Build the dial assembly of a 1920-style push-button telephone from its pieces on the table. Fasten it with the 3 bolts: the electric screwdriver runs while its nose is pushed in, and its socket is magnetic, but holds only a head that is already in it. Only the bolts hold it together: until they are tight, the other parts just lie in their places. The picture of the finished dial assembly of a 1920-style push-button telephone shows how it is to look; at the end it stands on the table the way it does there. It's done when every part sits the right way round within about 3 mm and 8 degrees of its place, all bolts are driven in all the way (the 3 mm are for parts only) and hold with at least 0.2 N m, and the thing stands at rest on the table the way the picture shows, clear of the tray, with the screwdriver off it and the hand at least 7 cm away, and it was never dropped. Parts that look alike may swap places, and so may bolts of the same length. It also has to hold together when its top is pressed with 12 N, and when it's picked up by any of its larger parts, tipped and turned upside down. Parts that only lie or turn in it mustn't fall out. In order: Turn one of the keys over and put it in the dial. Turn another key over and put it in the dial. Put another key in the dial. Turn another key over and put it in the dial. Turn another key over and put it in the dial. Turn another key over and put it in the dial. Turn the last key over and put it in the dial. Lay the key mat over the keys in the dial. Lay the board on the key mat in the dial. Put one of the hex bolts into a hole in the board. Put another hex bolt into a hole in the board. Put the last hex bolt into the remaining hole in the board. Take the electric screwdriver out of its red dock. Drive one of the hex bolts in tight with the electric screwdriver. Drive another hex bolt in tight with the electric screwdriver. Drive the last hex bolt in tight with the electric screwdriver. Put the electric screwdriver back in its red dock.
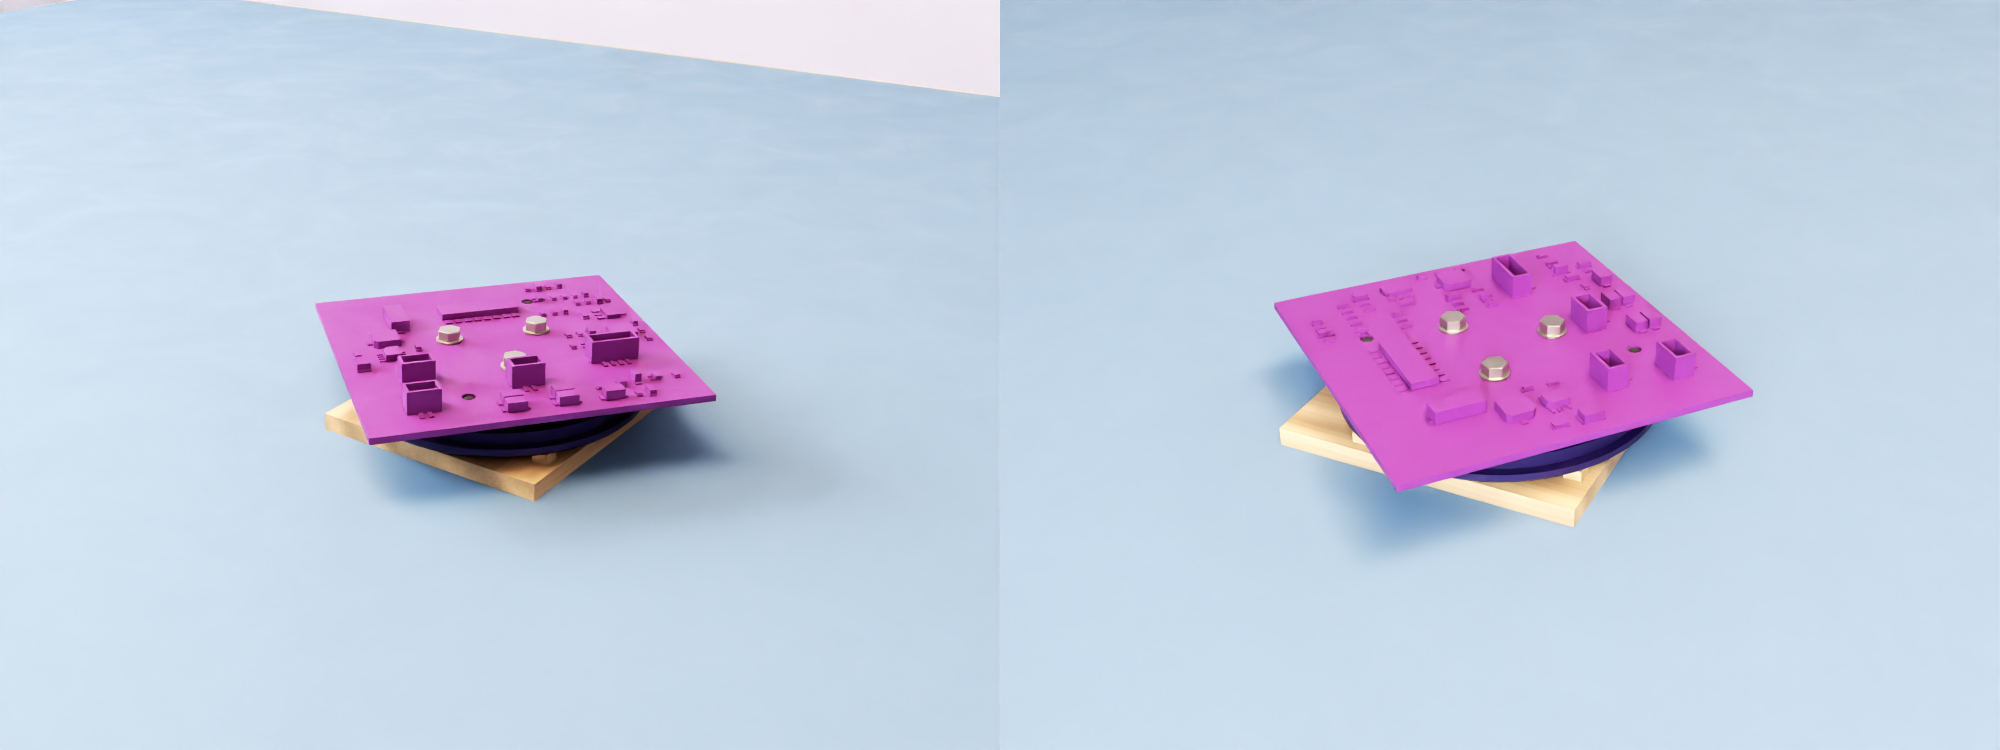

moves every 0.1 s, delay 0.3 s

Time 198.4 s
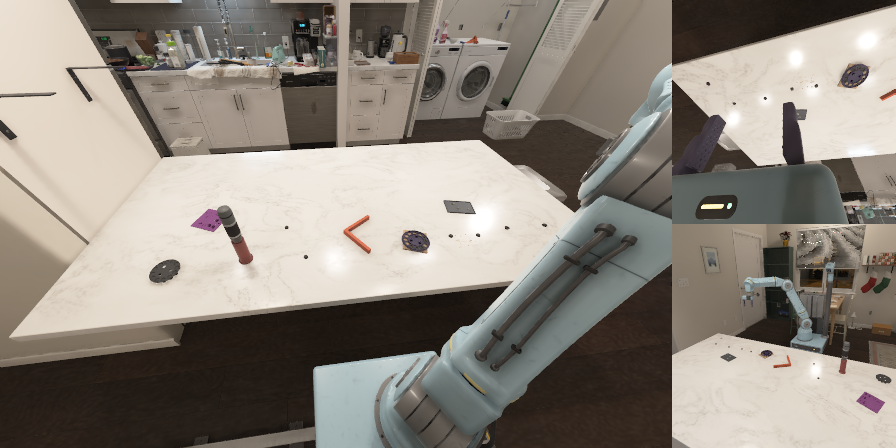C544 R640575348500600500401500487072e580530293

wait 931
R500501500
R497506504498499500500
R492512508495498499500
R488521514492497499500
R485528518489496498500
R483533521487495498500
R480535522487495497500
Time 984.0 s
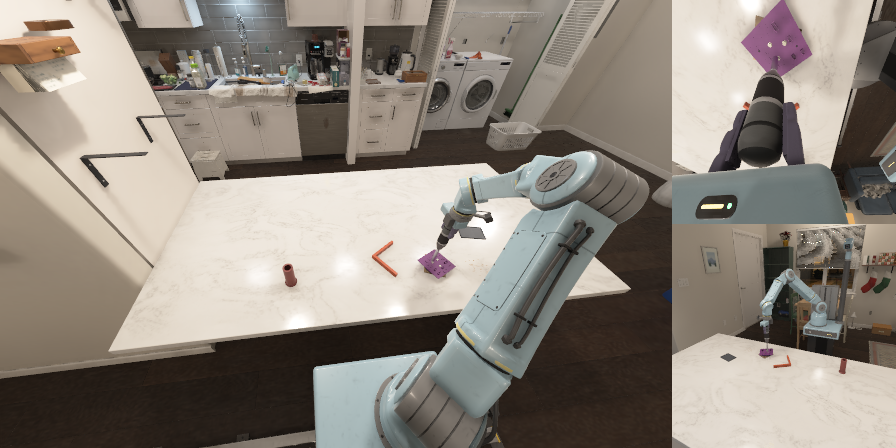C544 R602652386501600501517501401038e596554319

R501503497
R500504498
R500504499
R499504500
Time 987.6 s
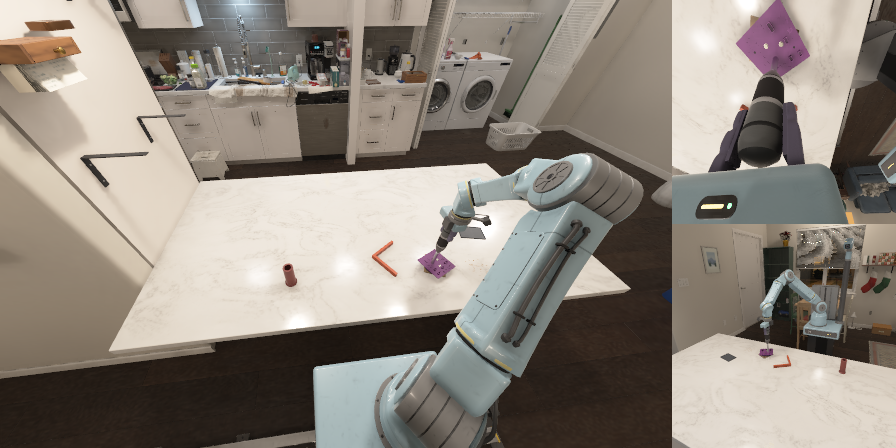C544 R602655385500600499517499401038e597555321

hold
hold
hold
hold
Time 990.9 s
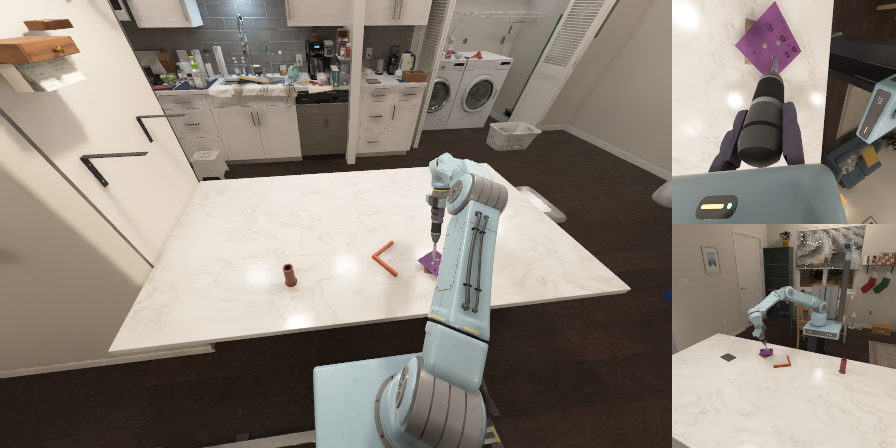C544 R600652402508592461516460410038e583575345

R502492479514500503500
R501492480514500503500
R501492481513500502500
R502493485510500501500
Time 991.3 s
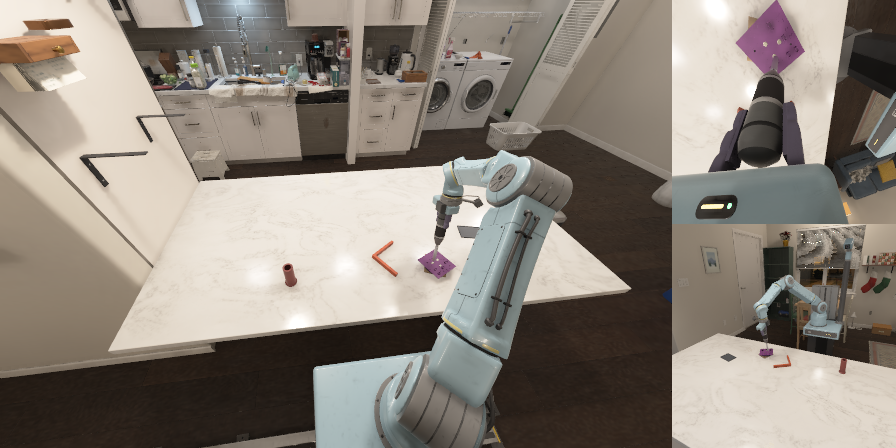C544 R600649393504598482517481403038e591559329

R501495491506500501500
R501497496503500501500
R500499499
hold
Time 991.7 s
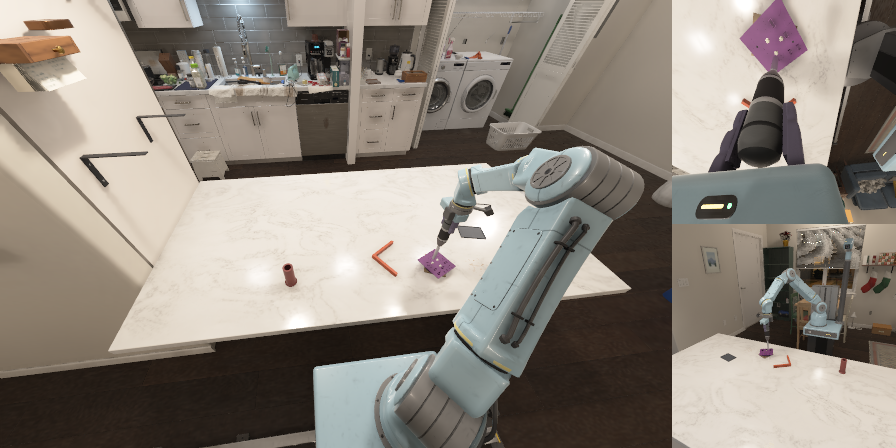C544 R601646385501600499518499402038e594551317

hold
hold
hold
hold
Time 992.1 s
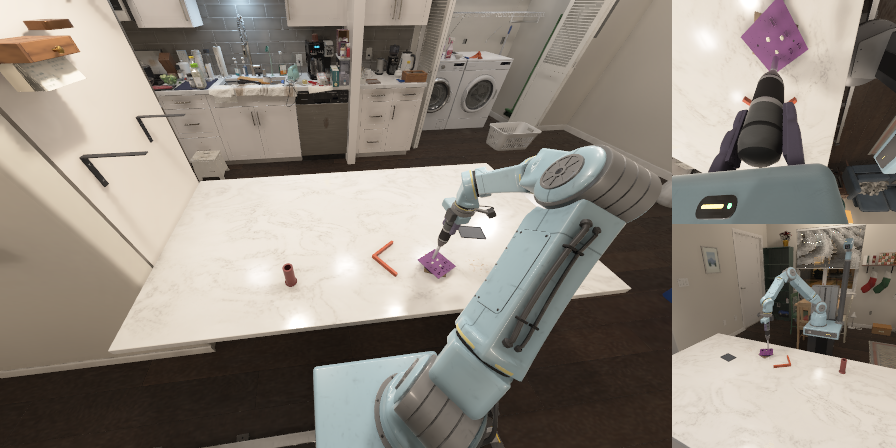C544 R601646385500600500518500402038e594550317

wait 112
R500495500
R500483500
R497471500
R490463498
R481463497
R470471496
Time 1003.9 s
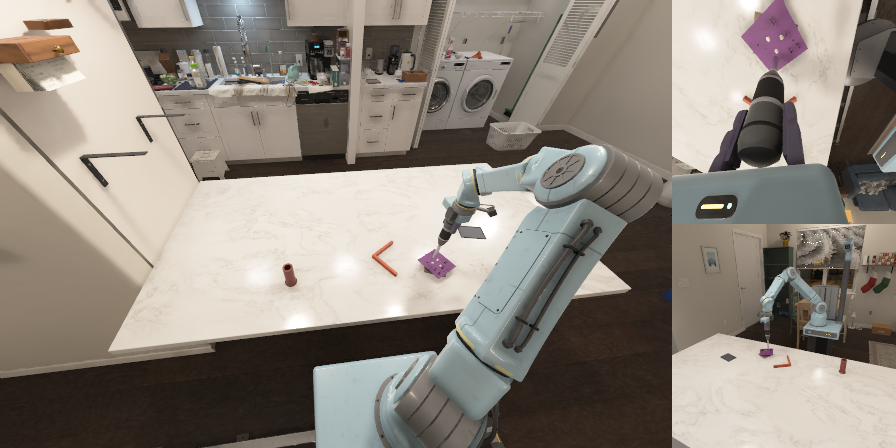C544 R601641385500600500518500402038e593548314

R462482496
R459492496
R458497495
R458498495
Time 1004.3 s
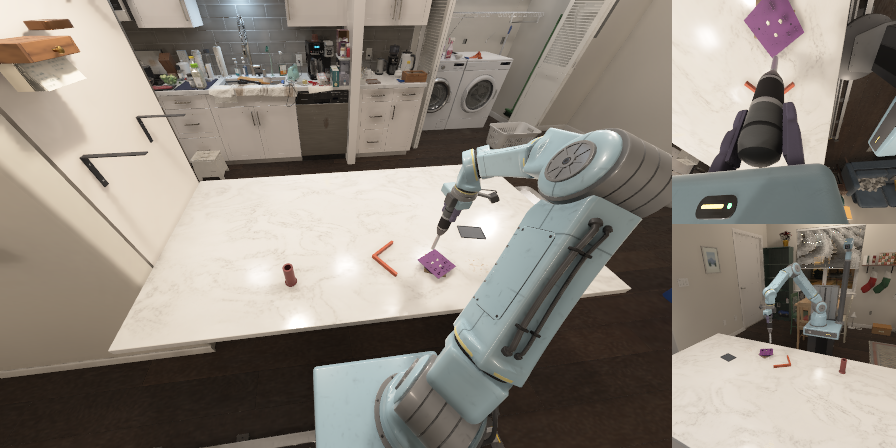C544 R591628383500600500518500402038e584540310

R458498495
R458498495
R458499494
R457498494
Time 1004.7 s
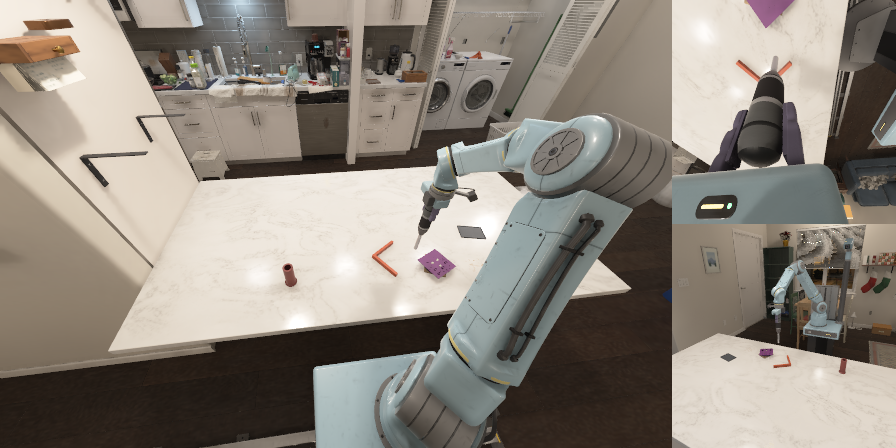C544 R572627381501600500518500402038e576536309

R456497494
R456497494
R457498495
R457499495
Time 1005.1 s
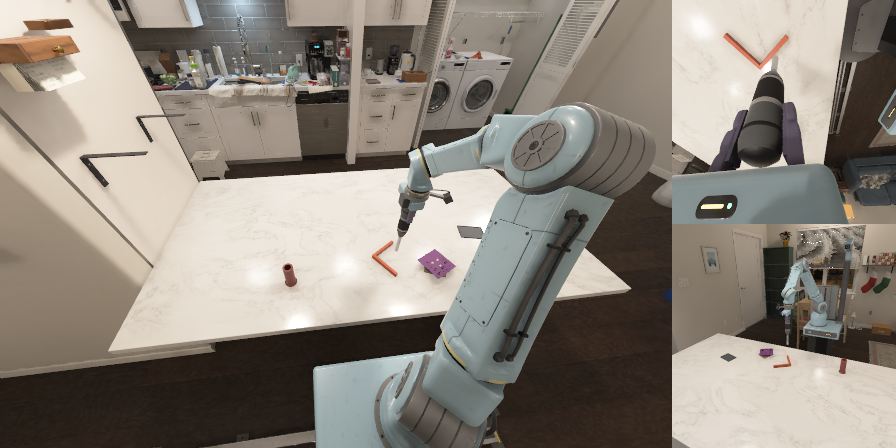C544 R553627378501600500517500402038e567534310

R457499496
R457498495
R457498495500501500500e486502508
R457499495
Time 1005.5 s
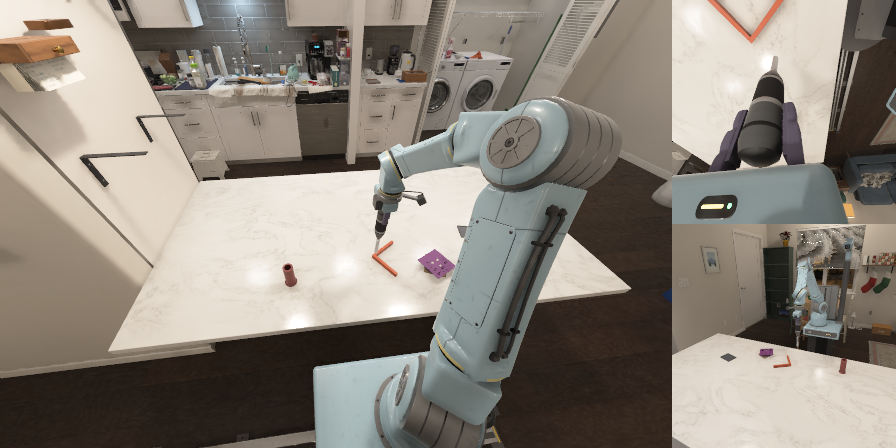C544 R534627376501600500517500402038e559533311

R458500495
R459499494
R459498494
R460497495
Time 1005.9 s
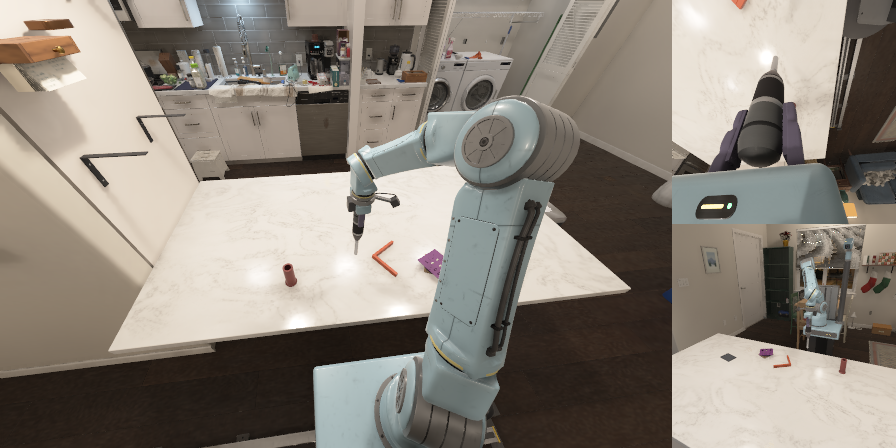C544 R515627373501600500517500401038e552534315

R459496495
R458497495
R458498495
R458499494
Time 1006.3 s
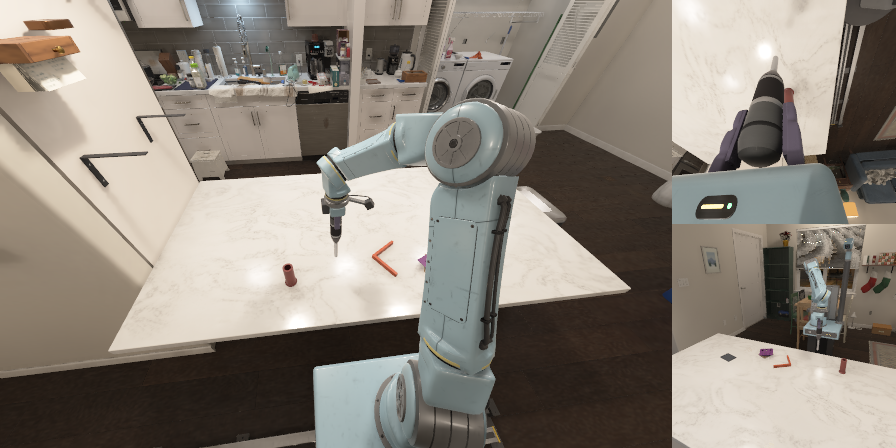C544 R497626370501600500517500401038e543536318

R457499493
R457498493
R458498494
R460498495
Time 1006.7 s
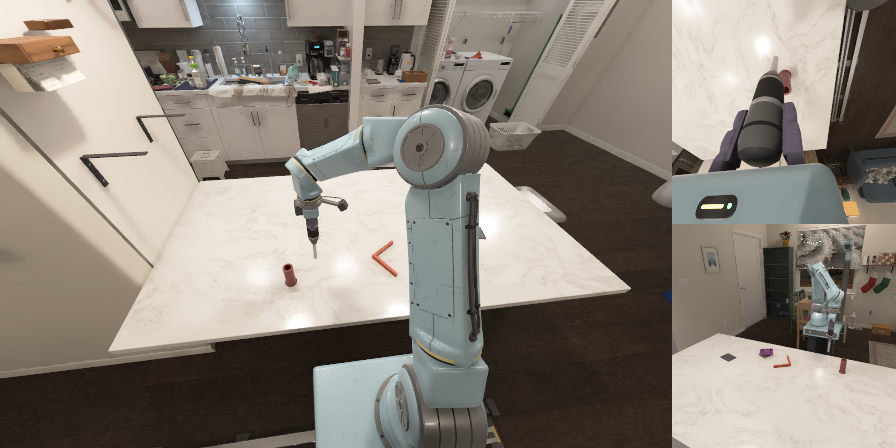C544 R478626368501600500517500401038e533539322

R465499496
R475499497
R484498497
R490498498
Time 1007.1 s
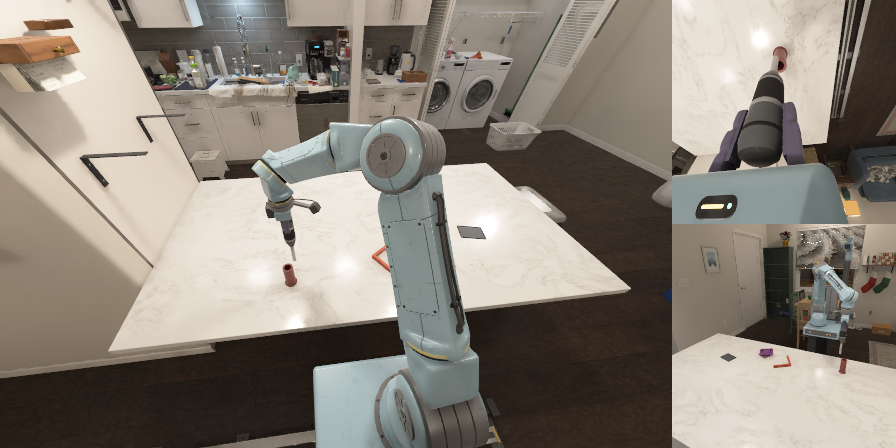C544 R460626365501600500517500401038e522543324

R492499499
R496499500
hold
hold
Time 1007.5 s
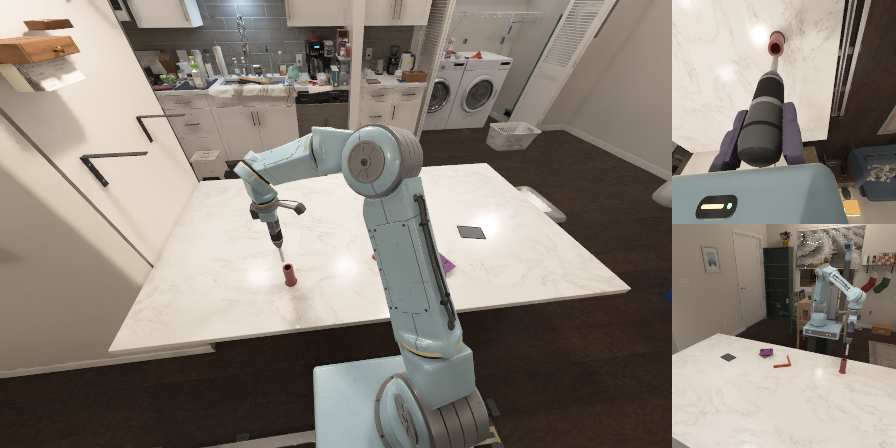C544 R453626364501600500517500401038e518545325

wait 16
R501501500
R506510500
R510519501
R509526502
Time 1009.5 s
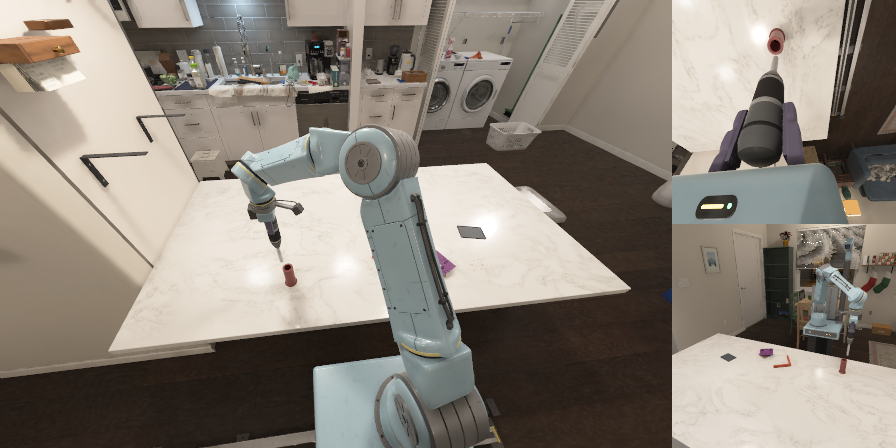C544 R453626364501600500517500401038e518545325

R505531502
R503533501e498514514
R502534500
R501533500
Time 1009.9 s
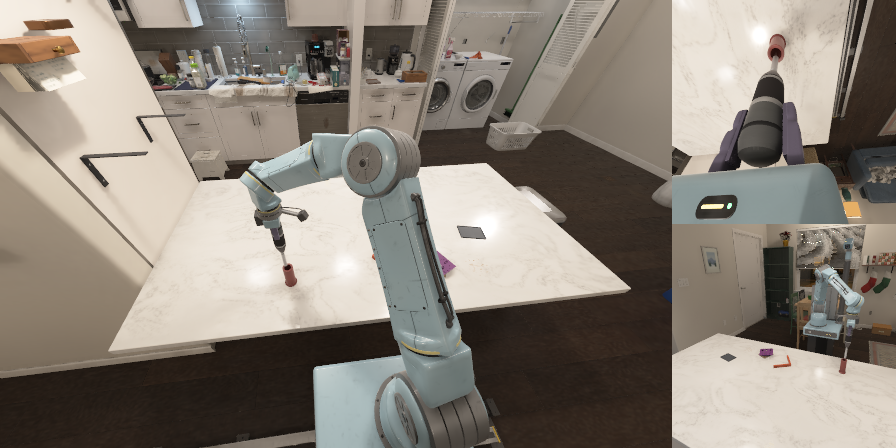C544 R456636364501600500517500401038e518548329

R500531500
R501525501
R501516501
R500507500
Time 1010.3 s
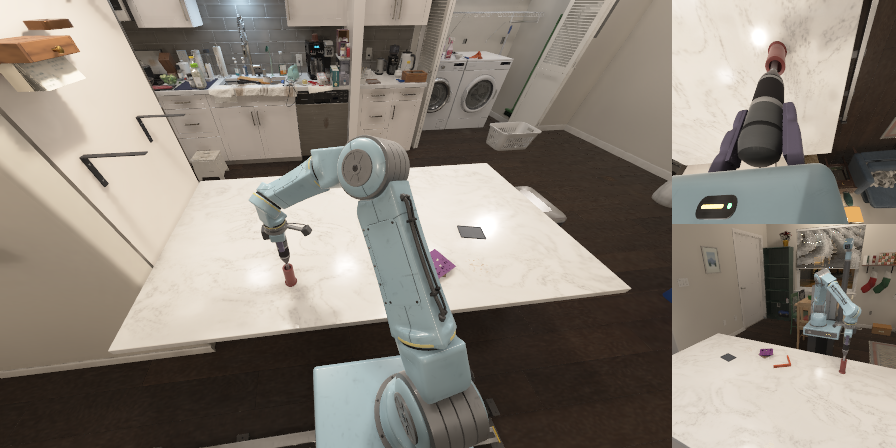C544 R457649365501600500517500401038e517553333

R500502499
hold
hold
hold
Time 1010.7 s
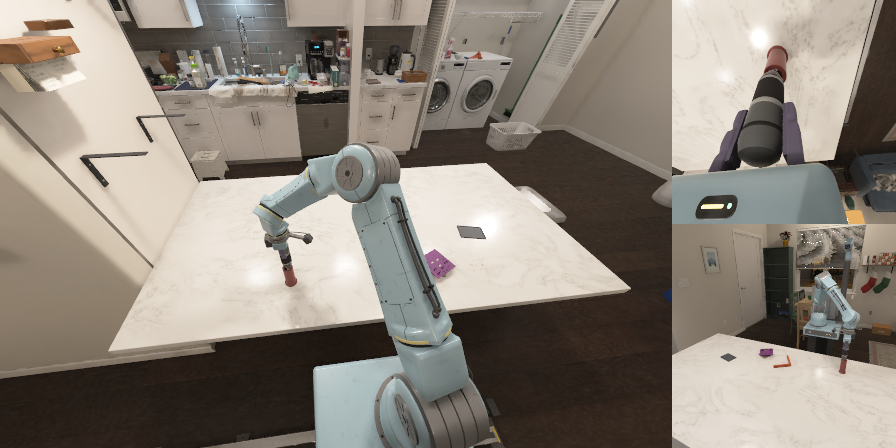C544 R457657365501600501517500401038e515557336

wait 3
R500504500
R500506500
R500499500500500500500
hold
hold
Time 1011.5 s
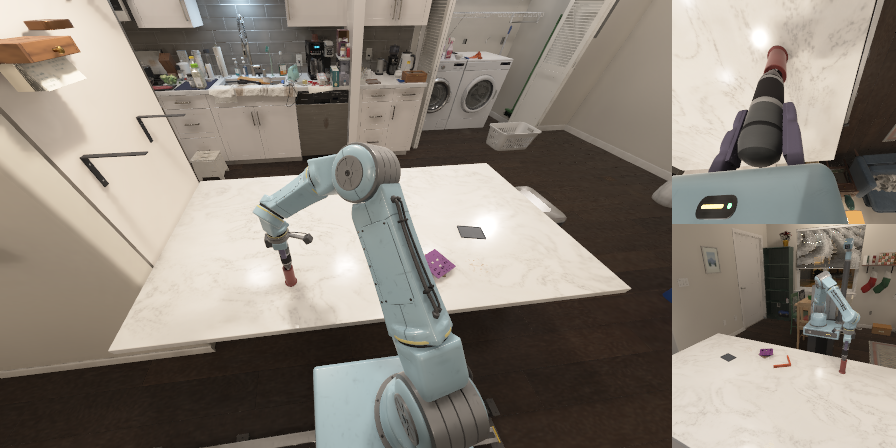C544 R457657365501600501517501401038e514557336

hold
hold
hold
hold
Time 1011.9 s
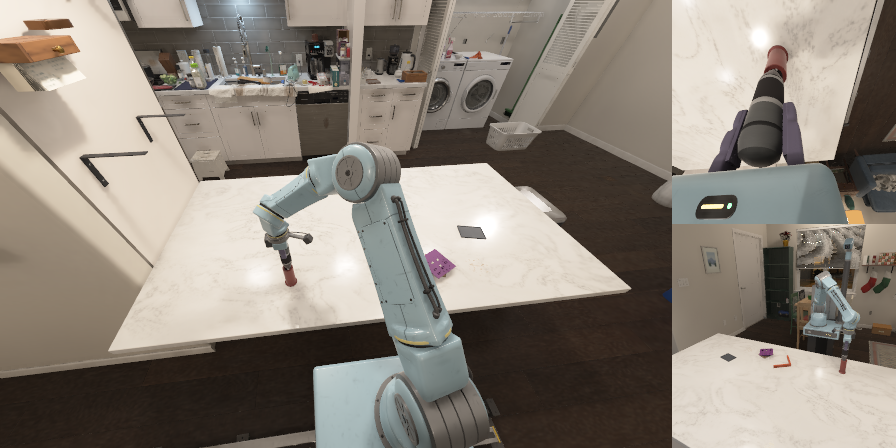C544 R457657365501600501517501401038e515556335

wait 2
R500500500499500500515
R500500499499500500510
hold
R500500500
hold
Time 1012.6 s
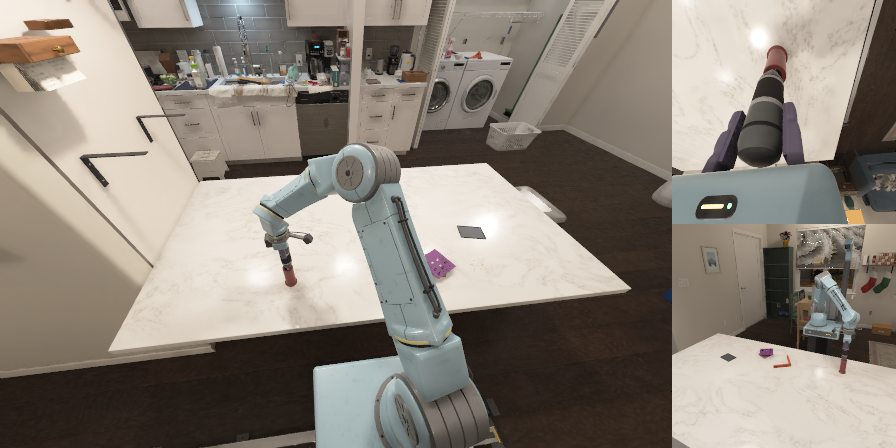C544 R457657365501600500517500401053e515557336

R500496499
R501489497
R501480497
R500473499
